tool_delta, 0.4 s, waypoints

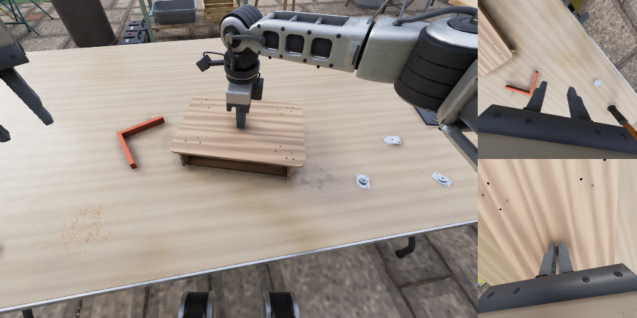R 6 361 402, 0 100 0, 15 0 99, 7. L -290 196 215, 0 100 0, -77 0 -64, 40. Base. Head 0 52. Camera 439, 0 79 62, 100 0 0

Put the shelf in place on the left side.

R488475502501500491493 L500500500 B500500500 E499500
